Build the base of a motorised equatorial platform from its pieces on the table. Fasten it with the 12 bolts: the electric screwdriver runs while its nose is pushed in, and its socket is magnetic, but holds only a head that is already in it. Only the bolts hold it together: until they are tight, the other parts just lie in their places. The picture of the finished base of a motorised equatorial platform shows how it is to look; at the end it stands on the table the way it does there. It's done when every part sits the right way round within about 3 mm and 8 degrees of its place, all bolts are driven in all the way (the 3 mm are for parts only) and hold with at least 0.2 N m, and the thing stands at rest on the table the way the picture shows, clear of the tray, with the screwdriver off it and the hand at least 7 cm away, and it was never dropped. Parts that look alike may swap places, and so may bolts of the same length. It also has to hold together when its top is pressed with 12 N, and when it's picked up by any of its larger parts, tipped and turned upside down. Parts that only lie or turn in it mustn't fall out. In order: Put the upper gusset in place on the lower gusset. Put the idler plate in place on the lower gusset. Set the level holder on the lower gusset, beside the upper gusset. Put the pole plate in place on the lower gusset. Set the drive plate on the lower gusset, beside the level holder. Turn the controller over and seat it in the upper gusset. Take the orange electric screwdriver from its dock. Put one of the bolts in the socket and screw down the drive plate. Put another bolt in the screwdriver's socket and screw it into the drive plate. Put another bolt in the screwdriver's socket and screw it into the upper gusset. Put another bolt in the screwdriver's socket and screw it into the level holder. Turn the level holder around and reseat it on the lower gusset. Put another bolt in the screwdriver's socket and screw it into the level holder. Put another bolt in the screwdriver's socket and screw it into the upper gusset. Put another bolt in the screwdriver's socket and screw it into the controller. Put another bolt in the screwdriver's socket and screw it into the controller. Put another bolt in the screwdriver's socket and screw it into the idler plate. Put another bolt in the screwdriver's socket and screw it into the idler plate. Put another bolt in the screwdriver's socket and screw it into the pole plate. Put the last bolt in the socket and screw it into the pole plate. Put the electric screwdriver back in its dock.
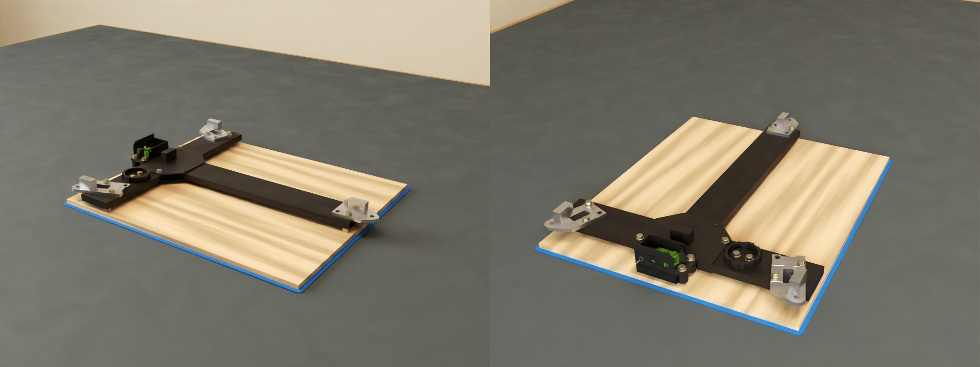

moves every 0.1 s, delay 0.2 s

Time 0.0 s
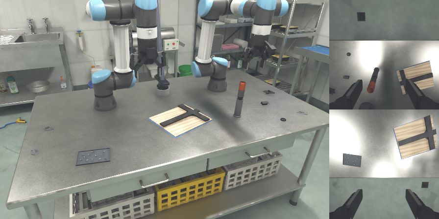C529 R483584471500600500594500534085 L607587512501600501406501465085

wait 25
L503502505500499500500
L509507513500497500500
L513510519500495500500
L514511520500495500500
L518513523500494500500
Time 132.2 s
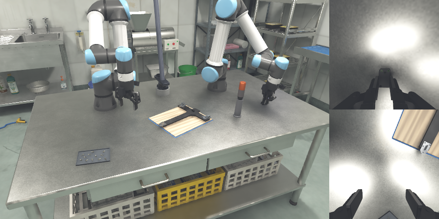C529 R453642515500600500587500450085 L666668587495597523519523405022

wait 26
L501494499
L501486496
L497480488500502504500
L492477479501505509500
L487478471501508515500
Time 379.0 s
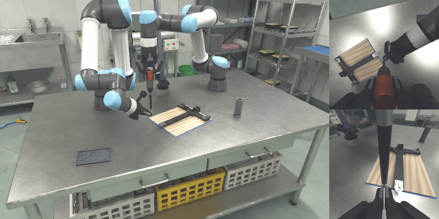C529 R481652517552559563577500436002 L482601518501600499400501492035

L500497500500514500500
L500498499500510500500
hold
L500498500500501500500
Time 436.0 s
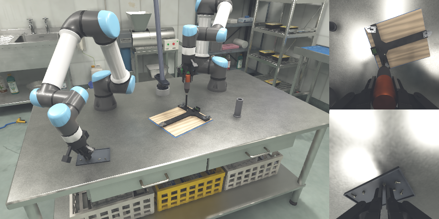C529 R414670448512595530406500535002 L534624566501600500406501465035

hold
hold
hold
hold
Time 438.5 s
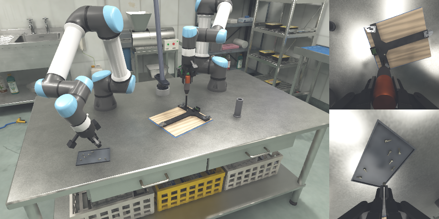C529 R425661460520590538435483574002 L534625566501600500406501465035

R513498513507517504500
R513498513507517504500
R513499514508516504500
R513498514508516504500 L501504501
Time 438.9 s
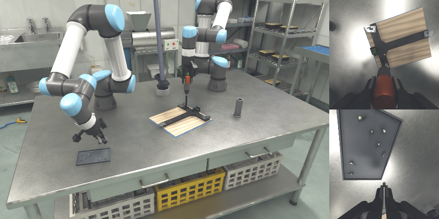C529 R431660466524588541458472586002 L534625566501600500406501465035

R512498513508515505500
R513498513508515505500
R513498514508516505500
R513498513508515505500
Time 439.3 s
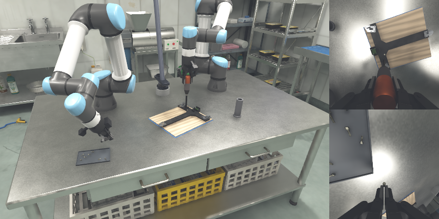C529 R436660471528585544479461590002 L534626566501600500406501465035

R513498513509515505500 L500504500
R512498513509515506500
R512498513509515506500
R513498513509515506500
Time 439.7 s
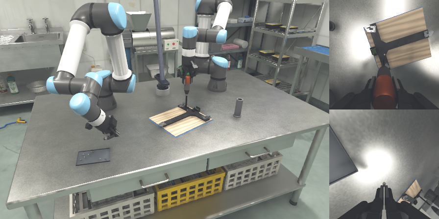C529 R443659478532582548507447585002 L534626566501600500406501465035

R513499513509514506500
R513499513509514506500
R512498513509514506500
R512498513510514506500 L500504500
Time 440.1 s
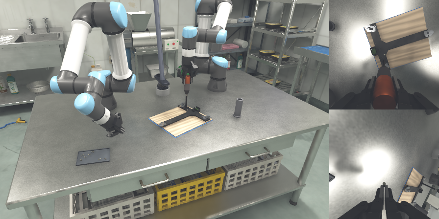C529 R448658484536578551531439573002 L534626566501600500406501465035

R512498513510514507500
R512498513510513507500
R513498513510513507500
R512499513510513507500 L500504501
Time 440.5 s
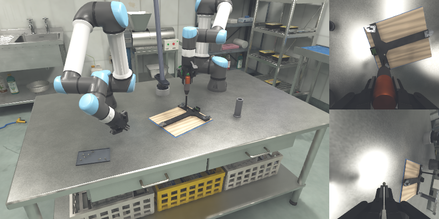C529 R454657490539574554552433554002 L534626566501600500406501465035

R512498513510513507500
R512498513510513507500
R512498513510513508500
R512498513511513508500
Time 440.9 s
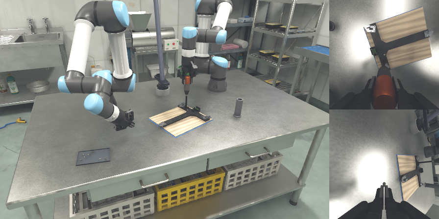C529 R459656496542570557568434532002 L534626566501600500406501465035

R512498513511512508500
R512498513511512508500
R512498512511512508500
R512499512511512508500
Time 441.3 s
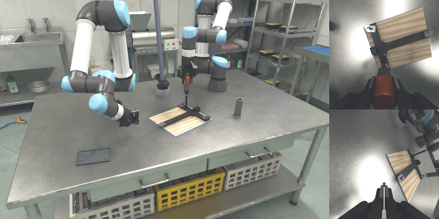C529 R464656501545567559579439510002 L534626566501600500406501465035

R512499513511512508500
R512498513511512508500
R512498512511511508500
R512498513512511509500
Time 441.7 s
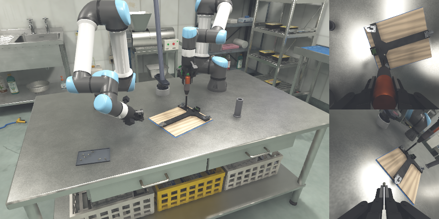C529 R470655507548563562585450485002 L534626566501600500407501464035

R512498513512511509500
R512498513512511509500
R512498512512511509500
R512498512511510509500
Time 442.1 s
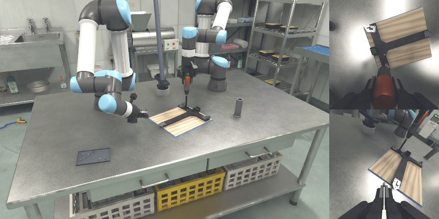C529 R476654513550558564586469460002 L534626566501600500406501465035

R511499511511509508500
R510499510510509507500
R507499508508507506500
R505499505505505504500
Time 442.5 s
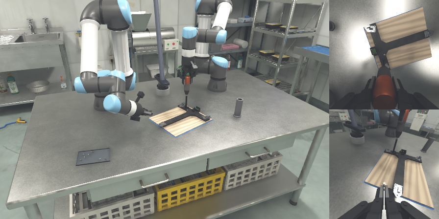C529 R481653519553554566582489443002 L534626566501600500406501465035

R503499503503503502500
hold
hold
hold
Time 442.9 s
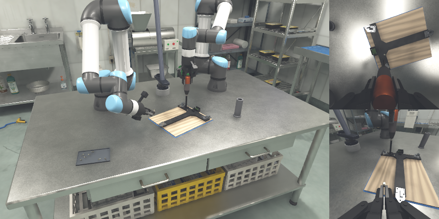C529 R484652521555551566577500436002 L534626566501600500406501465035

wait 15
L501502500
L501497500
L500490500
L499479499
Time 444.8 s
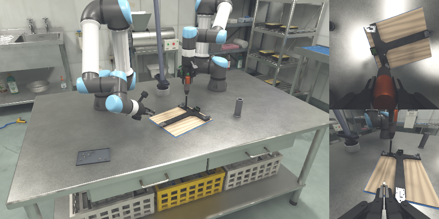C529 R484652521555551566577500436002 L534626566501600500406501465035

L496470496500502500500
L484472485500506500500
L473479474500510500500
L467484469500513500500
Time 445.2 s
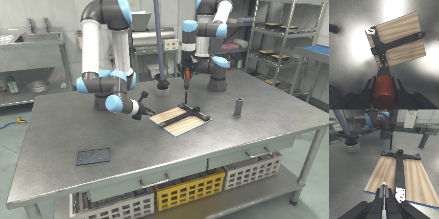C529 R484652521555551566577500436002 L532616564501600499406500467035

L465485469500514500500
L465487470500514501500
L464487469500513501500
L463487469500513501500
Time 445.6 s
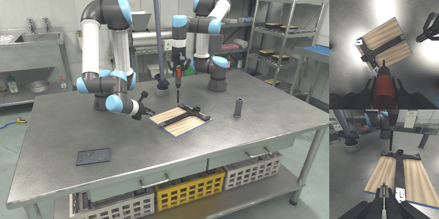C529 R484652521555551566577500436002 L520610553502600500401502484035

L462487468499514501500
L463488468499514501500
L464488467500513501500
L467489470500512501500
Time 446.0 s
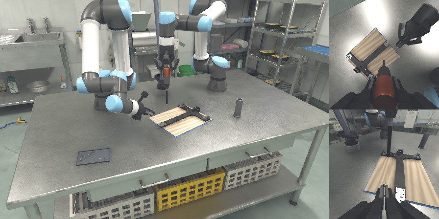C529 R484652521555551566577500436002 L503605539501600500400501505035

L473492475499510500500
L481497483499507500500
L489500490500504501500
hold
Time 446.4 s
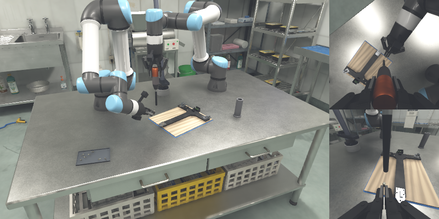C529 R484652521555551566577500436002 L488600525501600499403501524035

L499499499
hold
hold
hold
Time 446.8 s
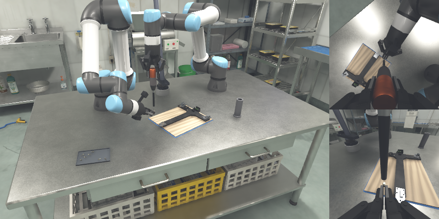C529 R484652521555551566577500436002 L486601523500600499404500526035

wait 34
L500501500
L501506500
L501509500
L501509500
L500508500
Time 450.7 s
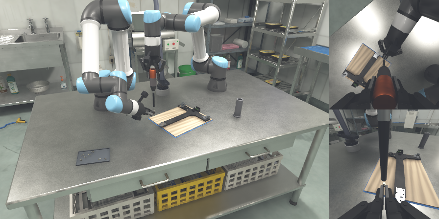C529 R484652521555551566577500436002 L486602523500600499404500526035

L500505500
L500502500
L500500500
hold
